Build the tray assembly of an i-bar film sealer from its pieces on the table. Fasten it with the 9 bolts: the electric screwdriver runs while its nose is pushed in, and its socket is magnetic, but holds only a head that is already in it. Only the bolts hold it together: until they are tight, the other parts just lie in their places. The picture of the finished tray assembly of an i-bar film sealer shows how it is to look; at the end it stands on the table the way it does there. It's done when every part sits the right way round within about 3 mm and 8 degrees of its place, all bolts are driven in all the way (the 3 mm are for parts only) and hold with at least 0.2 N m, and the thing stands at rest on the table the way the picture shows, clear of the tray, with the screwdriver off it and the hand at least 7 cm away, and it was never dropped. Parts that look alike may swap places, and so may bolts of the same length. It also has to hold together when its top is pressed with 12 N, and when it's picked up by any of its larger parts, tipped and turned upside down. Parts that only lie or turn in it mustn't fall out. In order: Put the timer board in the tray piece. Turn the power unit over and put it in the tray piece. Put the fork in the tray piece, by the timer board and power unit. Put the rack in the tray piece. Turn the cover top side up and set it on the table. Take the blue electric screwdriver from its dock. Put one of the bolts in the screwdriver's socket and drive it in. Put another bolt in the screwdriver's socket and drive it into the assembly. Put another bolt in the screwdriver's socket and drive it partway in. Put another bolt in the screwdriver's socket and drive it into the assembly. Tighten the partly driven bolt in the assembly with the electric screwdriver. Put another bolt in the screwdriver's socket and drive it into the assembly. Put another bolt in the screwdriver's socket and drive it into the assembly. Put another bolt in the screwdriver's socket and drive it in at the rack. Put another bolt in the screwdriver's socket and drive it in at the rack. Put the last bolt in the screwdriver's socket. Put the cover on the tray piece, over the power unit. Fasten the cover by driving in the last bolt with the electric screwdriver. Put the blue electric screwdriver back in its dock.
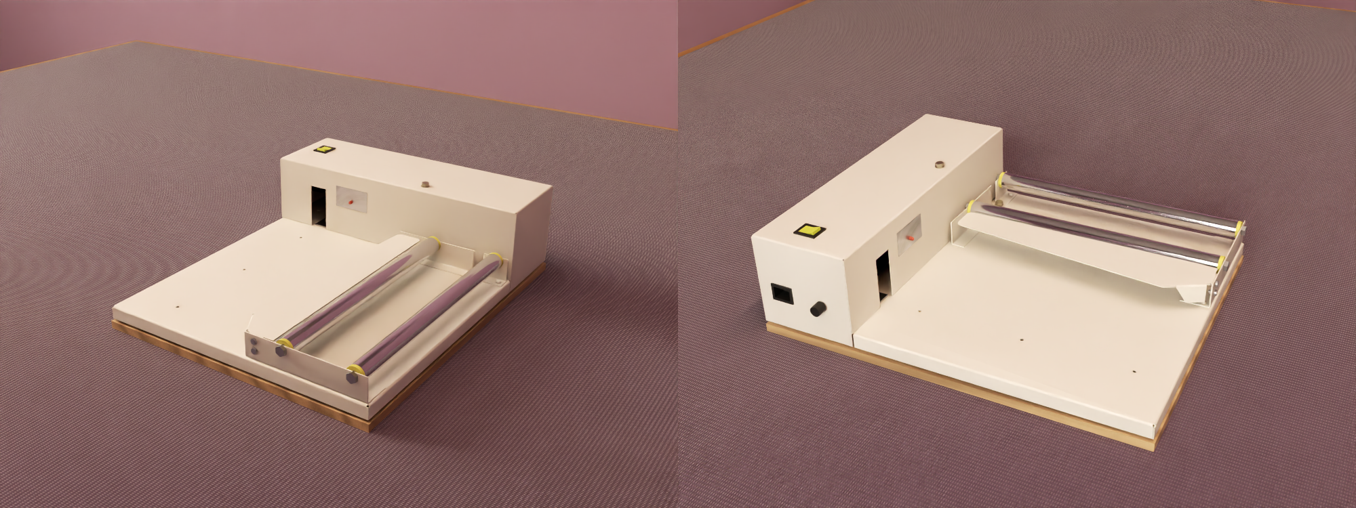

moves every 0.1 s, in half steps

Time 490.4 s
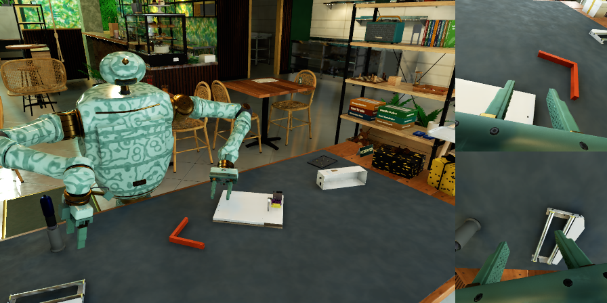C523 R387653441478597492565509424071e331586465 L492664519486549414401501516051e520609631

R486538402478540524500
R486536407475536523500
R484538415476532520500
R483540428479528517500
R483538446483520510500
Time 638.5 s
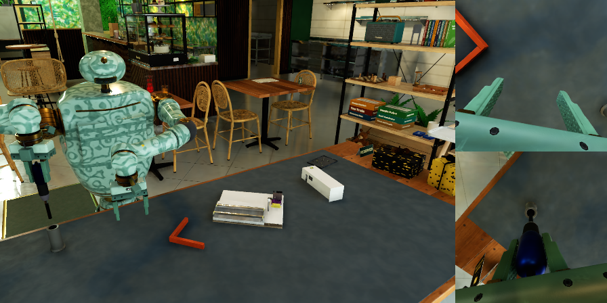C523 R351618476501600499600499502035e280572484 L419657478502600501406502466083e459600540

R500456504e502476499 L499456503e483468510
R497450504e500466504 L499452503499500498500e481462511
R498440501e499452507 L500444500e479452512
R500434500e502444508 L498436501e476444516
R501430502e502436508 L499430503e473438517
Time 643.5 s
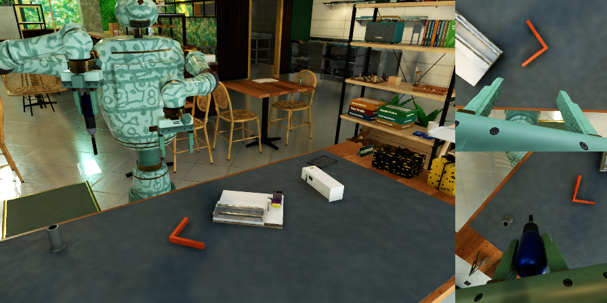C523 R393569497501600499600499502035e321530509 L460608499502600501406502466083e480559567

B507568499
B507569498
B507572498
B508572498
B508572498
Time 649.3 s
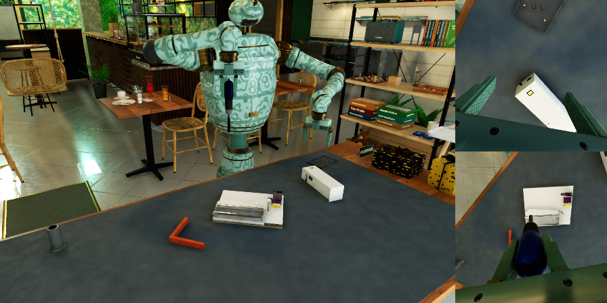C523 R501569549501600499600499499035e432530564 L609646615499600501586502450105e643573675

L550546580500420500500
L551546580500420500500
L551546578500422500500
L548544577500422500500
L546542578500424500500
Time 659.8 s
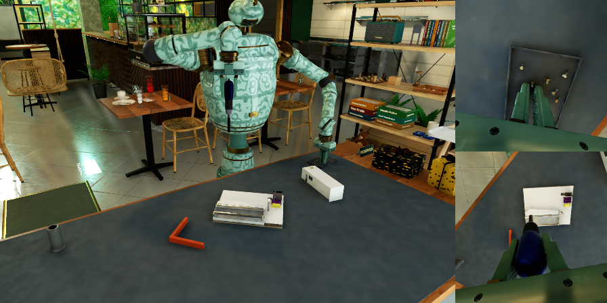C523 R501569549501600498600499499035e432530564 L629685644504600501443502582008e640585699

L501506502
L501506502
L500504500
L500500500
hold
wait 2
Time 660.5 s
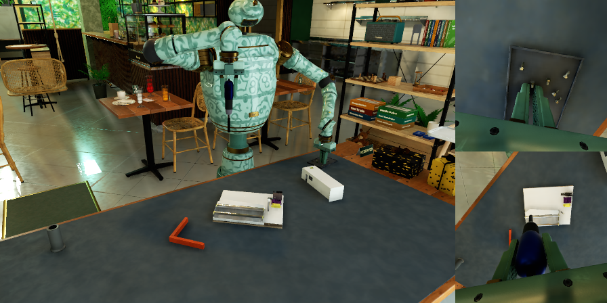C523 R501569549501600498600499499035e432530564 L629686644504600501443502582007e640585699

hold
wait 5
L500500500500502500497
hold
hold
hold
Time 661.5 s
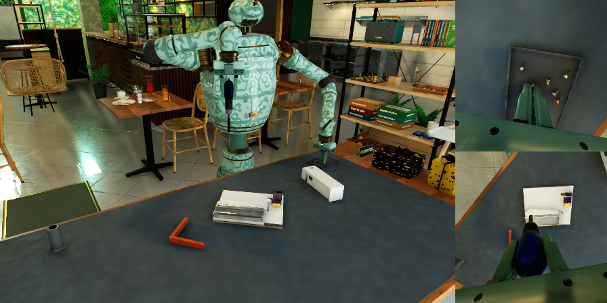C523 R501569549501600498600499499035e432530564 L629686644504600501444502583002e640585699

hold
L501500502500500500496
hold
hold
L500500500500500500509
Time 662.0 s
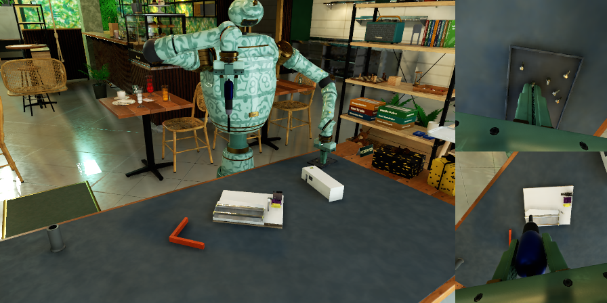C523 R501569549501600498600499499035e432530564 L629686644504600501444502583002e640585699

hold
L500498500
L500494500
L500488500
L498478501
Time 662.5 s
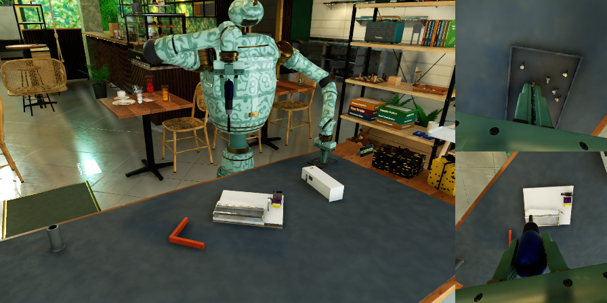C523 R501569549501600498600499499035e432530564 L629684644504600501444502583002e640584699

L499472503
L499474503
L500480500
hold
L500496500
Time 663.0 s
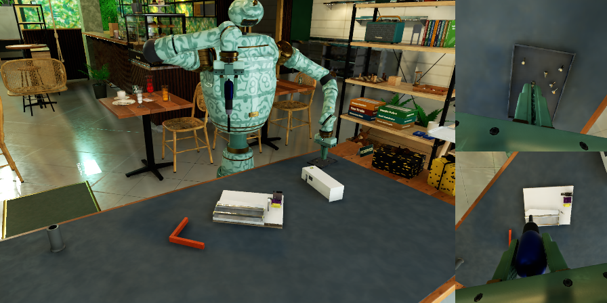C523 R501569549501600498600499499035e432530564 L629679644504600501444502583002e641581701

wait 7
R501498502
R508504507500504500500 L494498496495500504500
R517512516501508497500 L483494488492500511500
R532524529503512496500 L470492479486500522500
R544534541505518493500 L457490470482502531500
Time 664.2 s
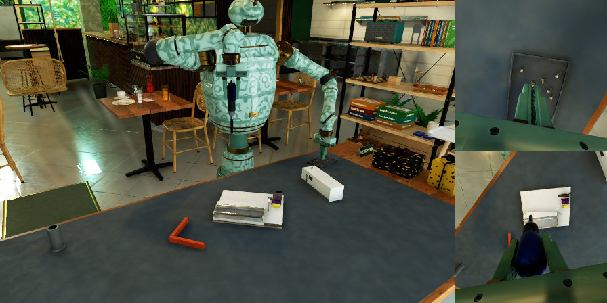C523 R504572552502600499600498494035e434531563 L625678642496600495444501583002e641581702

R556544548507526492500 L440486458477502540500
R565552557507530492500 L424482448472502544500
R569556560507530492500 L416478440469502546500
R570558564509530491500 L413474438469502546500
R570558562511530490500 L410472437471502545500
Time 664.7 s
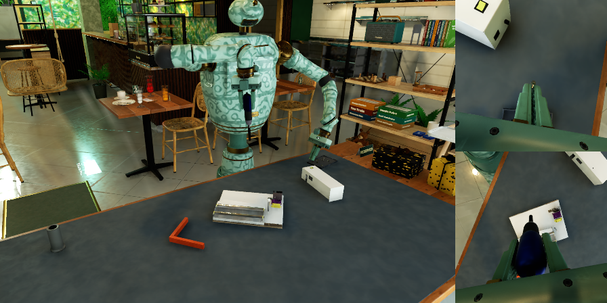C523 R522587567510599504594492468035e445535558 L606673628458587473445500584002e640584702

R571558561511530490500 L409472435473502542500
R571556559510530493500 L408474438475502536500
R571556559510530493500 L408474438477500531500
R570556564512530492500 L408474438481500525500
R569558565512530492500 L412476440485502520500
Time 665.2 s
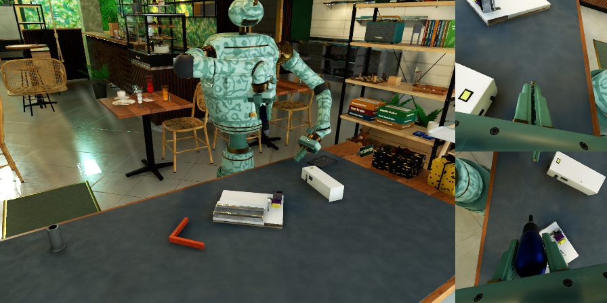C523 R542603583519598510581490443035e463544554 L581666611434562458446501584002e632596695

R563556557513526494500 L424476448489502514500
R557554550511524495500 L439480456493500508500
R548548539509520496500 L458486469495500504500
R533542528505514497500 L474490479
R519528516 L489494490
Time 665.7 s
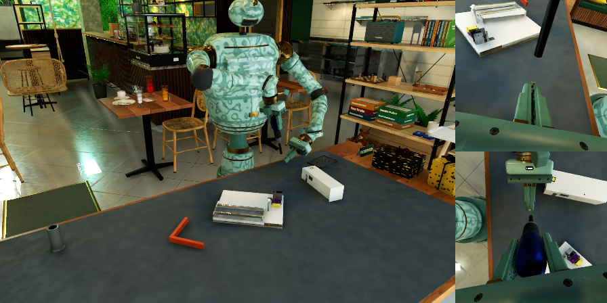C523 R556617594525596513568493427035e477554555 L567661601429554455447502585002e627601688

R509518509 L496498497
hold
hold
hold
hold
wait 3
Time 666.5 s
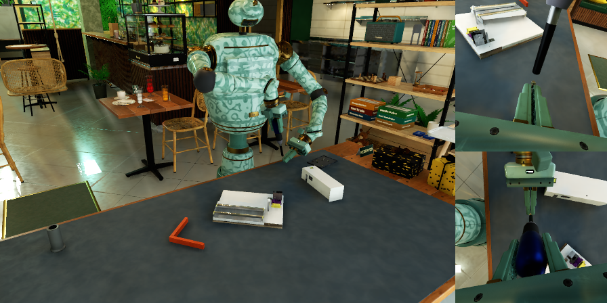C523 R557619595525596513568493427035e479556555 L567661600429554455447502585002e627601687

R500498500502500499500
hold
hold
hold
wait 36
L498498501500500500492
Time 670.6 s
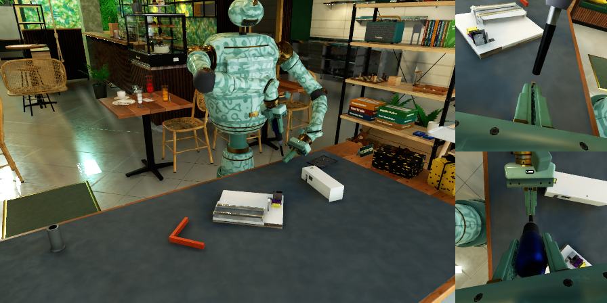C523 R557619595525596514568493427035e479556555 L567661600429554455447502585002e627601687

L498496501
L500494500
L499494498
L497492499
L497492499
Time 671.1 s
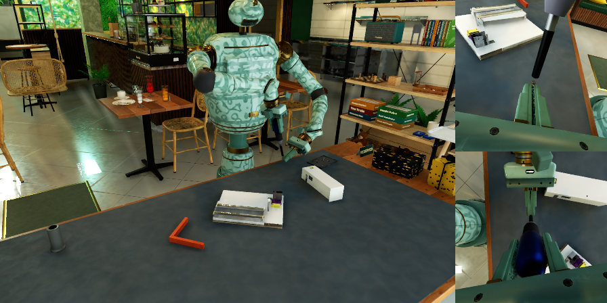C523 R557619595525596514568493427035e479556555 L566660600429554455447502585002e627601687

L497490499
hold
L500494500
L500494500
L497494499
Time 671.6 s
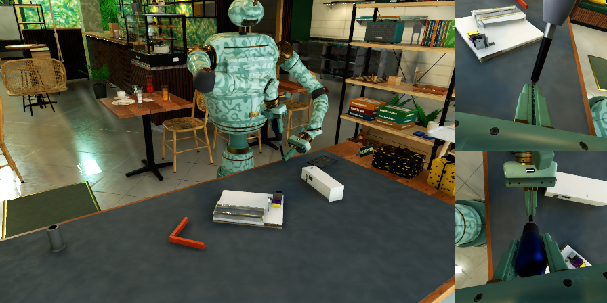C523 R557619595525596514568493427035e479556555 L566658600429554455447502585002e628600687

L497494499
L497494499
L498496501
L498496501
L498494501
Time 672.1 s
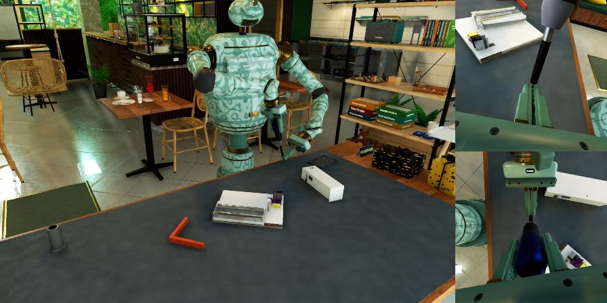C523 R557619595525596514568493427035e479556555 L566658599429555455447502585002e629600687

L500498500
hold
hold
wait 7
L499498503
L500498504
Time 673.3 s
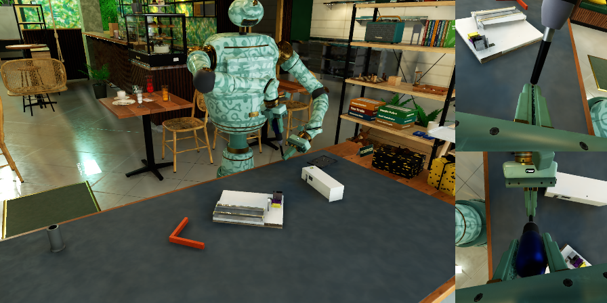C523 R557619595525596514568493427035e479556555 L566657600429555455447502585002e629600687

L499498503
L496498502
L495498498
R500498500500504500500 L498498496
R500498500504518503500 L500498496
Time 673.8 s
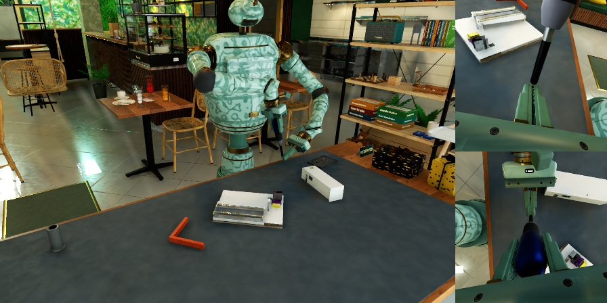C523 R557619595524596514567494426035e479556555 L566657599429555455447502585002e629600687

R501498502508530503500 L503498496
R499498503511536504500 L504498500
R499498503512538506500 L504496503
R499498503512538507500 L501496506
R499498503512544507500
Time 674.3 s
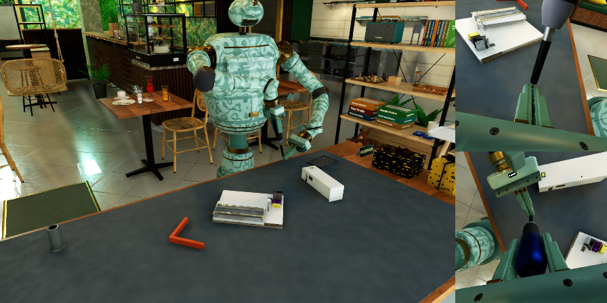C523 R558619595525596515540503408035e479555555 L566657599429555455447502585002e629599687

R497500504511548508500 L497498504
R496500502513552509500 L494498501
R498498501514558511500 L495498498
R501498502516562510500 L498498496
R503498501515562508500 L501500497
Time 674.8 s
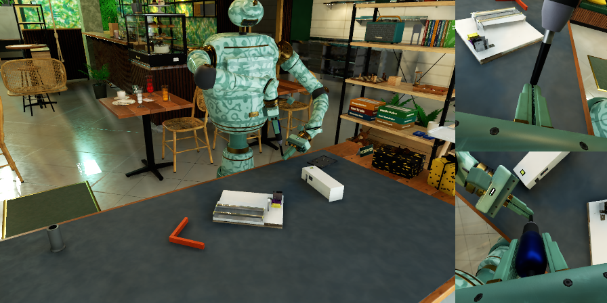C523 R558619594524596514483518403035e480553555 L566657599429554455447502585002e629600687

R501496502517562507500 L504500498
R501496502518562509500 L503500501
R501496502518560509500 L502498504
R501496502515558508500 L500498504
R500496500512544506500 L497500504
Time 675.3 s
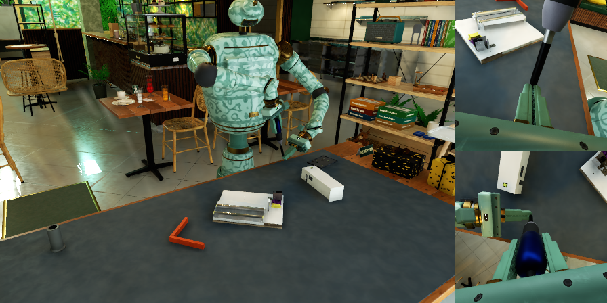C523 R558619594524596514434527430035e480550555 L566657599429554455447502585001e629599687

R500496500501510502500 L496500502
R500496500494484496500
R500498500494484496500
L498500501
R500498500499498498500
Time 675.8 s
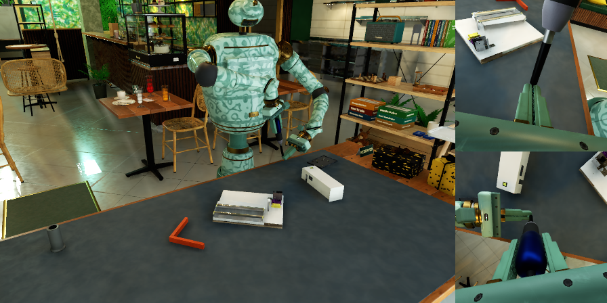C523 R558619594524596514438526426035e481550555 L566657599429554455447502585001e629599687

hold
R500496500
hold
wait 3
L500502500
hold
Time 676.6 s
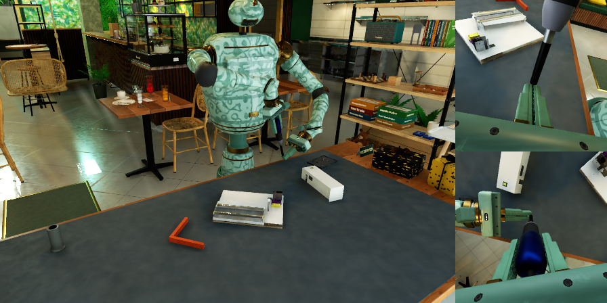C523 R558619594524596514438526426035e481550555 L566657599429554455447502585001e629600687

L501502502
hold
hold
hold
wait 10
L498502501499500498515
